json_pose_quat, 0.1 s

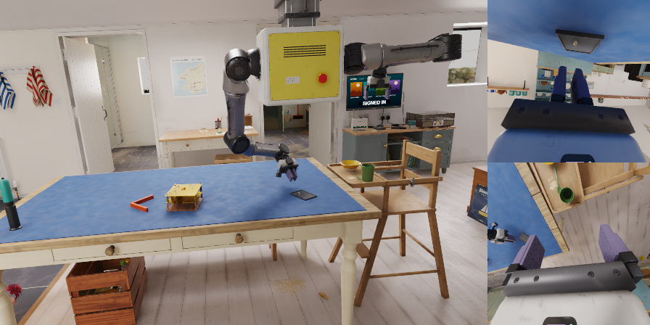R 330 -499 453, 17 -3 -98, -17 -98 0, 94. L 252 -34 79, -78 -19 -60, 24 -97 -1, 12. Base. Camera -1265 336 587, 96 -8 -26, -9 -99 -5
{"right": {"position": [0.330, -0.499, 0.453], "rotation": [0.009, 0.992, -0.086, 0.087], "gripper": 0.094}, "left": {"position": [0.252, -0.034, 0.079], "rotation": [0.049, 0.886, 0.111, -0.447], "gripper": 0.012}, "base": [0.000, 0.000, 0.000]}

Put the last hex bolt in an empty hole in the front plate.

{"left": {"position": [0.252, -0.049, 0.067], "rotation": [0.051, 0.882, 0.102, -0.457]}}
